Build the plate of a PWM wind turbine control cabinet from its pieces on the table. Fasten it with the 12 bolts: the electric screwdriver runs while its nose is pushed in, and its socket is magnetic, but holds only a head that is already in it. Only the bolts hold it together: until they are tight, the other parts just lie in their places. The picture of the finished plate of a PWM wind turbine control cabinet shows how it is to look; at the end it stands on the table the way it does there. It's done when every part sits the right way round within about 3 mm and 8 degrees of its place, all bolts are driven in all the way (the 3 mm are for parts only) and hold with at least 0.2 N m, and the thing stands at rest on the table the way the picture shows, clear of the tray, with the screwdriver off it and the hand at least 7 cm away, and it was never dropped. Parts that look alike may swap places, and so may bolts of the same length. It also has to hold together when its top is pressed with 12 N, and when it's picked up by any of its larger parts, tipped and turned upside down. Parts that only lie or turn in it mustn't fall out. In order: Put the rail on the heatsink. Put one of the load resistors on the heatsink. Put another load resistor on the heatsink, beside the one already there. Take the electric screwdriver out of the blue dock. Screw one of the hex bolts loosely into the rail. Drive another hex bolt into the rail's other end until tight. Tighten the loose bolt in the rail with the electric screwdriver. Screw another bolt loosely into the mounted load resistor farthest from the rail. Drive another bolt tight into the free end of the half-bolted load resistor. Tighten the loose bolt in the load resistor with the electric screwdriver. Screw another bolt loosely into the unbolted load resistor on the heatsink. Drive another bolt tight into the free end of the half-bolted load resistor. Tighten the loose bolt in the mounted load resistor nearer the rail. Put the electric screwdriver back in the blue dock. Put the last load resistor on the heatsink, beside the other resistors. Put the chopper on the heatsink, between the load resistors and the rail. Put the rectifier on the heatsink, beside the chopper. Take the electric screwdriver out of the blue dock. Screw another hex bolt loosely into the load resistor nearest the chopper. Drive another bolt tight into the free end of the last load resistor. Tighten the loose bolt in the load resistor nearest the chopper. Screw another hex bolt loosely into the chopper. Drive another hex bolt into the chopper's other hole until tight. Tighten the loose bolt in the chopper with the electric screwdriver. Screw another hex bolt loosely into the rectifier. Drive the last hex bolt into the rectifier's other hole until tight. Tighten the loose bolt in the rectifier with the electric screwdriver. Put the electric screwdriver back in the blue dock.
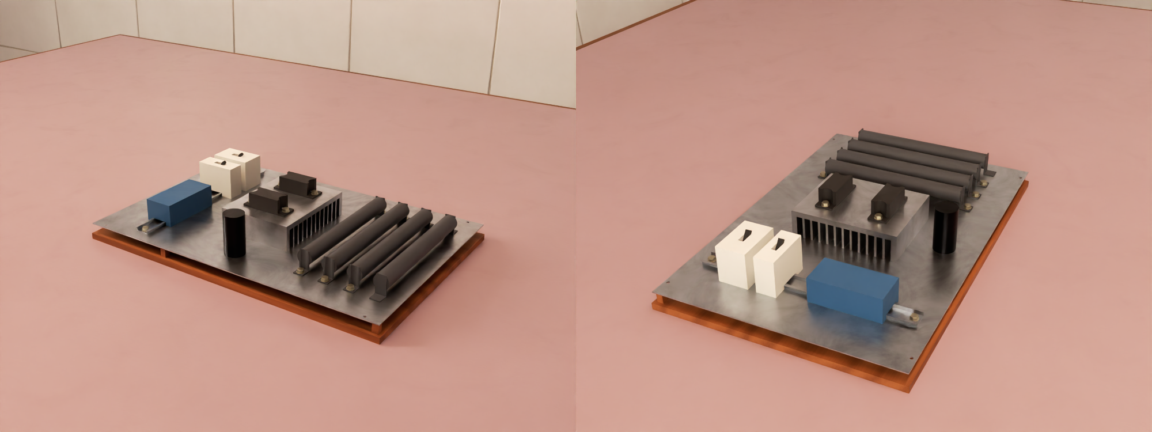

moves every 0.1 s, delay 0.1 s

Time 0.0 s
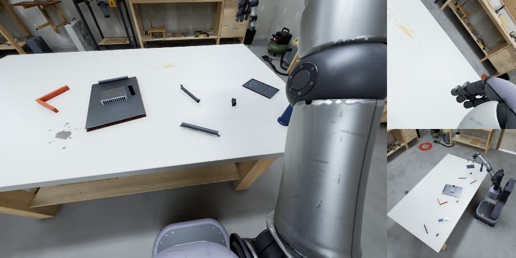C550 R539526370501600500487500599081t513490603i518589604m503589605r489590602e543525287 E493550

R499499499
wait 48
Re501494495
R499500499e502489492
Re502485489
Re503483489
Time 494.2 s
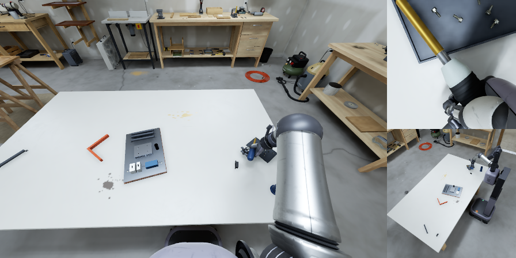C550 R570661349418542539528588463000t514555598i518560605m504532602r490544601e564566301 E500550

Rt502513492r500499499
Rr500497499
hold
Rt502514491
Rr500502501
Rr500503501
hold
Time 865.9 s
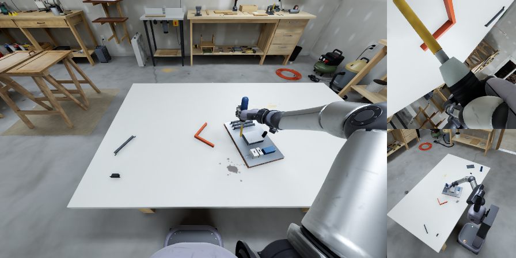C550 R563616379502526597403525495000t514556598i517561605m504532602r490543600e578544284 E500550

R501493537514501508500
R500497533513501507500t501514491
R500505524510501506500
R500513515507500504500
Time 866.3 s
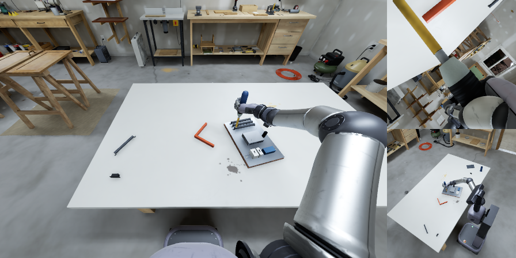C550 R564614391500511599401517499000t514555598i517561605m504532601r490543600e578555290 E500550

R500519507
R500520502t501513492
R500516499
R500510498e503510501
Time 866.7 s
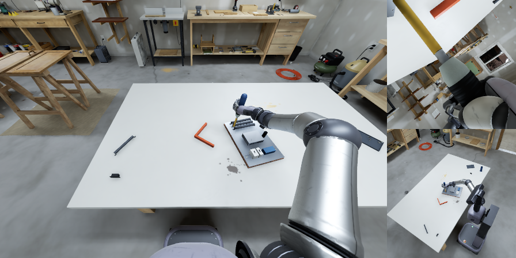C550 R564620394500507600401514499000t514555598i517561605m504532601r490543600e577564294 E500550

Rt501514491r500501500
hold
hold
Rr500499500
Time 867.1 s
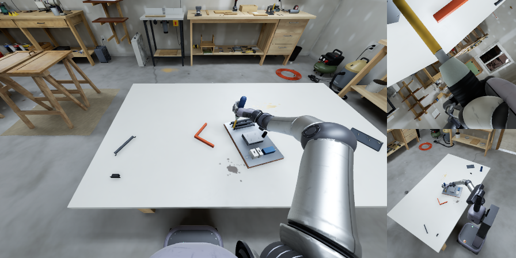C550 R564623394500506600401514499000t514556598i517561605m504532602r490544600e577567294 E500550

Rt501513492
Ri500492498
hold
Rt501514491
Ri500493499
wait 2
Rt501513492
R499499499
R499501499
R500503500t501514491
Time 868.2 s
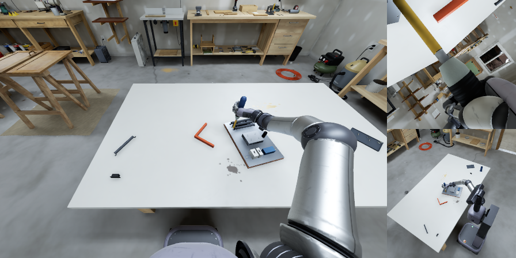C550 R565623394500506600401514499000t514555598i518561605m504532601r490543600e578567294 E500550

R501503500
R501502500
R500501500
Rt501513492
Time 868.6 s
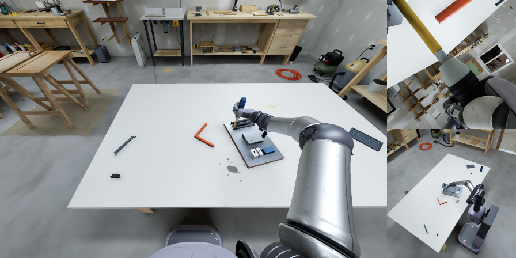C550 R565625394500506600401514499000t514556598i518561605m504532602r490543600e577568294 E500550

R499499499
hold
Rt501514491
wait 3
Rt501513492
hold
R499499498
R499500498t501514491
R499501499
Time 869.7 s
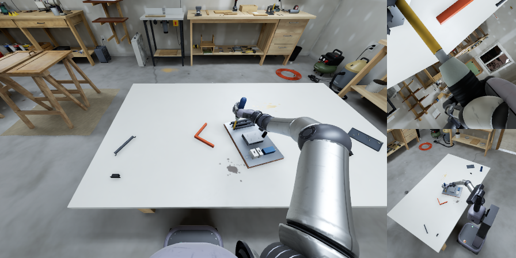C550 R565625394500506600401514499000t514555598i518561605m504532601r490543600e577569295 E500550

R499501499
R499501499
Rt501513492
hold
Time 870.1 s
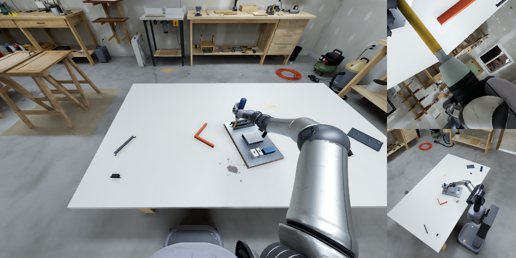C550 R565626394500506600401514499000t514556598i518561605m504532602r490543600e577570295 E500550

hold
Rt501514491
hold
hold
hold
Rt501513492
hold
hold
Rt501514491
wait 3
Rt501513492
R499499499
hold
R499500498t501514491i499492498
Rm500498499
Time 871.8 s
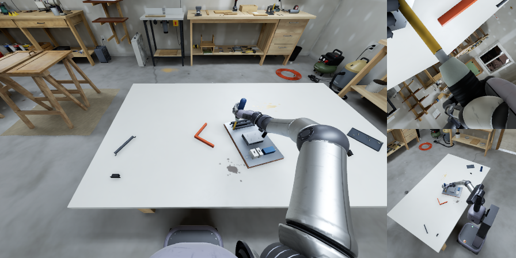C550 R565626394500506600401514499000t514555598i518561605m504532601r490543600e577570295 E500550

hold
Ri499493499m500497499
hold
Rt501513492
Rm500496498
hold
Rt501514491r501500500
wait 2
Rr500499500
Rt501513492
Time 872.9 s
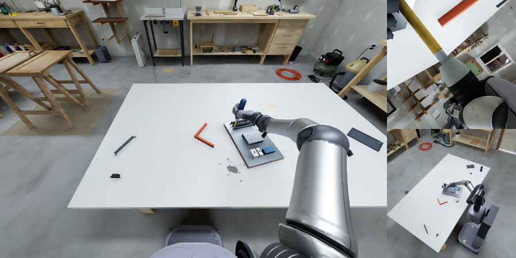C550 R565627394500506600401514499000t514555598i517561605m504532601r490544600e577570295 E500550

Rm500496497
Rr500501500
hold
Rt502514491
Rm500498499r500499500
hold
Rt501513492
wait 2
R499498498m500497498r500501500
R500498498
R500498497r499500500
Rm500497499r500498499
Rt501514491
Rr501499500
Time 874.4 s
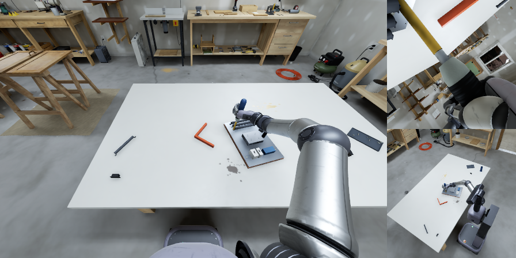C550 R566627393500506600401514499000t514555598i517561605m504532602r490543600e577570295 E500550

hold
R498498499
Rt501513492
hold
Rr499500500
R499498499
Rt502514491
Ri500492499r500501500
hold
Rt501513492
Rr500498499
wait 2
Rt501514491
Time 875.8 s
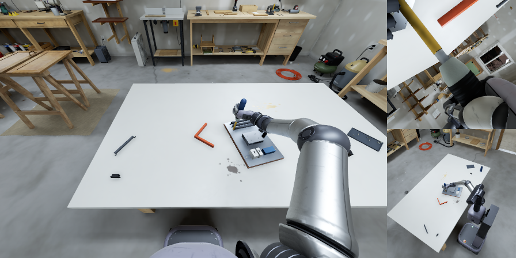C550 R565627393500506600401514499000t514556598i517561605m504532601r490544601e577570295 E500550

Rr500501501
Rm500496497
R499499499
Rt501513492
R499500498m500497499
R499500498m500498499
hold
Rt501514491
hold
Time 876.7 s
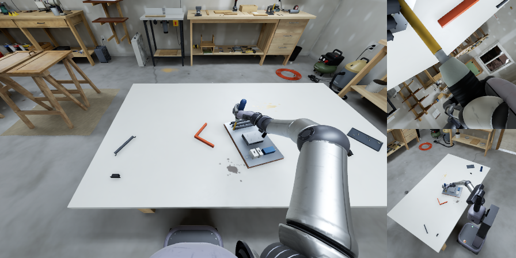C550 R565627393500506600401514499000t514555599i517561605m504532601r490544601e577570295 E500550

hold
Rt501513492
hold
hold
hold
hold
hold
hold
Rm500498499
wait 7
Rr500499499
R499498499
R499497499
Rr501499499
R498497499
hold
Rt501514491
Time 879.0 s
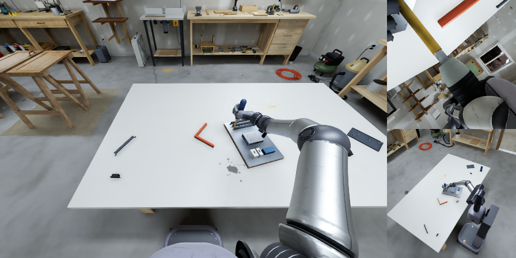C550 R565627393500507600401514499000t514555598i517561605m504532601r490543599e577570295 E500550

hold
hold
Rt501513492r500500501
hold
hold
R499498499r500499499
Rr500499500
hold
R499498499
Rr500501500
hold
hold
Rr500498499
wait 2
Rt502514491
hold
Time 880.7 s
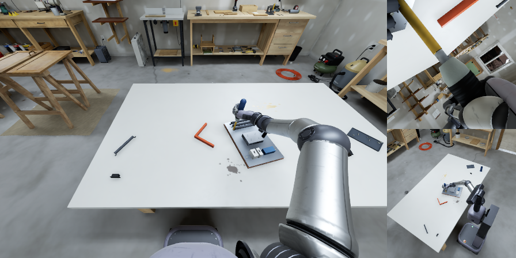C550 R565627393500506600401514499000t514556598i517561605m504532602r490543600e577570295 E500550

R499498499
Ri500492498
R499498500t501513492
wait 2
R499499499
Rt502514491i500493499m500498499r500500501
hold
Rr500501500
Rt501513492r499502500
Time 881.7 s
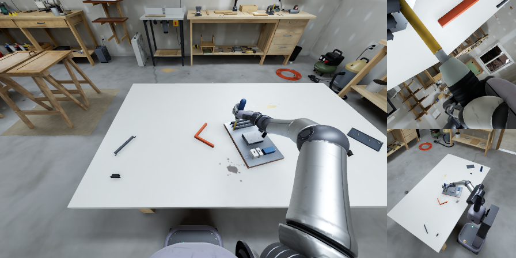C550 R565627394500506600401514499000t514556598i518561605m504532602r490543601e577570295 E500550

hold
Rr500498499
hold
Rt501514491
Rr500499500
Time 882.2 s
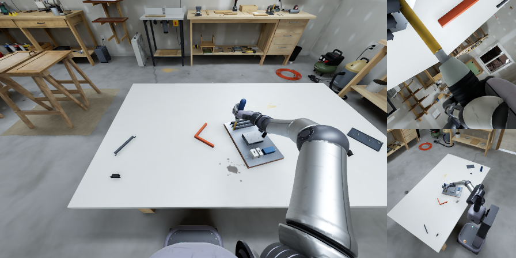C550 R565627394500506600401514499000t514555598i518561605m504532602r490543600e577570295 E500550

hold
Rt501513492m500497499
Rr500501501
hold
Rt501514491
Rr500501500
R499498500
Rt501513492
Rr500498499
R499497499m500496498r500497499
hold
Rr500499500
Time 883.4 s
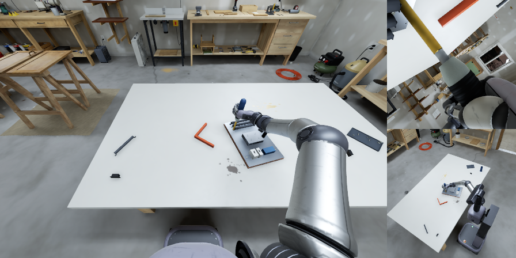C550 R565627394500507600401514499000t514555598i518560605m504533602r490544600e577570295 E500550

R499498498r500502501
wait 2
Rr500499499
hold
Rm500496497
Ri499493499r501498499
hold
Rm500497499
Rr500500501
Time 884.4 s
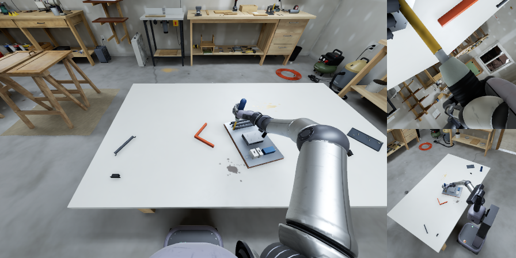C550 R565627394500506600401514499000t514555599i518561605m504532602r490542599e577570295 E500550

hold
Rm500496497
Rr500501500
R498499499r500502500
Rm500497499r500501500
R498500499m500498499r500498499
R499500499
Rm500497498
Rt502514491
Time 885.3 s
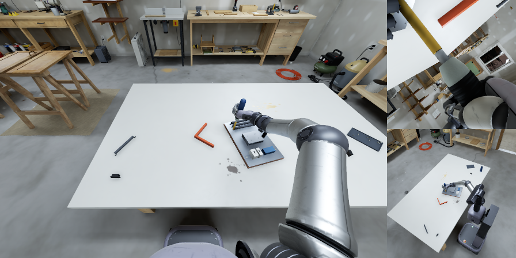C550 R565627394500506600401514499000t514555599i518561605m504532602r490543600e577570295 E500550

hold
hold
R499500499t501513492
Ri500492498
hold
hold
Rt502514491i499493499
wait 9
Rm500496498r500500501
R499499499
R499498499t501512492r500501500
R500497499r500502500
hold
R500497498r500498499
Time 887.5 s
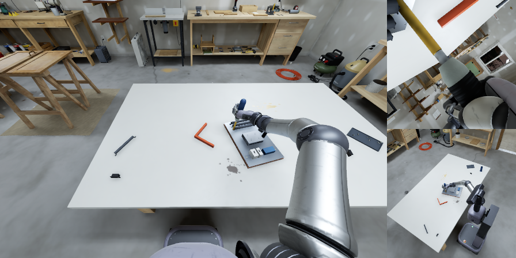C550 R565627394500507600401514499000t514556598i517561605m504532602r490544600e577570295 E500550

Rm500497498
hold
hold
Rr500500501
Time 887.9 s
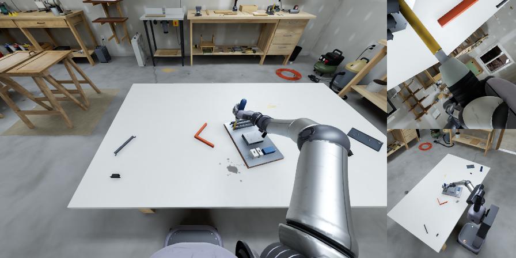C550 R565627393500506600401514499000t514556598i517561605m504531601r490543600e577570295 E500550

Rr500501501
hold
Rr500502501
Rt502511493r500501500
hold
Rr500499499
Rt501511493r500498499
Rm500498499
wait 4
Rr500501500
hold
hold
R499499499r500499500
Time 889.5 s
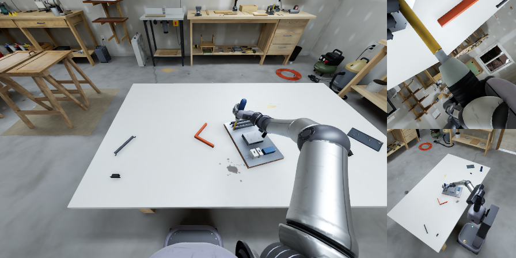C550 R565627393500506600401514499000t514556598i517561605m504532601r490544600e577570295 E500550

hold
R499500498
Rm500497498
R499500498r500501500
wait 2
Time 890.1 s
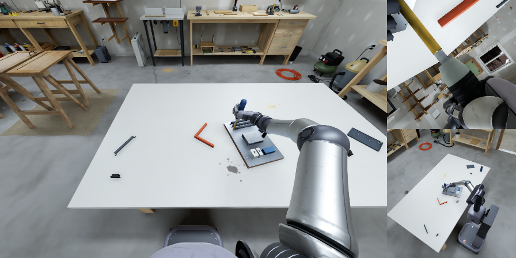C550 R565627393500506600401514499000t514556598i517561605m504531601r490543600e577570295 E500550

Rm500498499r500499500
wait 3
Rr500501500
hold
hold
Rt501511494r500499500
hold
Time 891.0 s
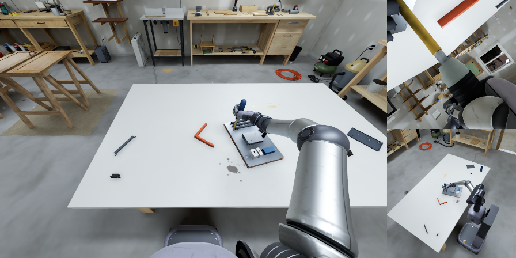C550 R566627393500507600401514499000t514555599i517560605m504532601r490543600e577570295 E500550

Rt501512493
Rt502514491i500493499
Rr500501500
hold
Rt501512493
Rt501511493r500498499
hold
R499500500t501513492
R500501501t501512493
R500502501i500492498r500501501
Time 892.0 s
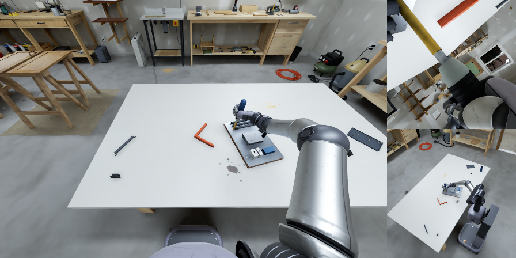C550 R566627393500507600401514499000t514555598i518560605m504532601r490542599e577570295 E500550

hold
R499503500t502513491
R499503500t502514491i500494499r500501500
R499503500
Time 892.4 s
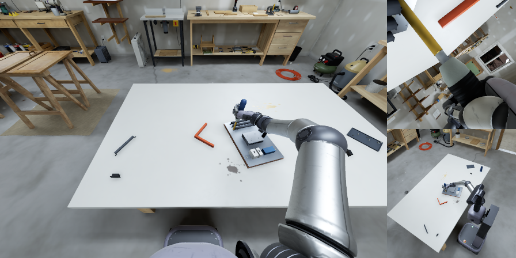C550 R566628394500507600401514499000t514555598i518560604m504532601r490543600e577571296 E500550

R499503500t501511493i499493499
Rr500498499
hold
hold
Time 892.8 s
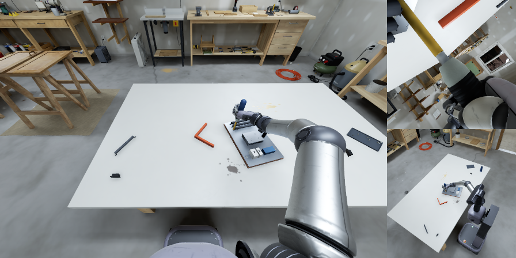C550 R566628394500507600401514499000t514556598i518560605m504532601r490544600e577571296 E500550

hold
Rr500501501
hold
hold
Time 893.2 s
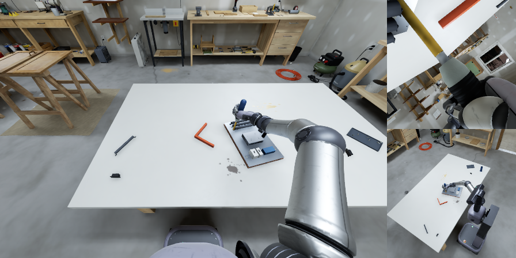C550 R566628394500507600401514499000t514556598i518560605m504532601r490542600e577571296 E500550

hold
hold
hold
hold
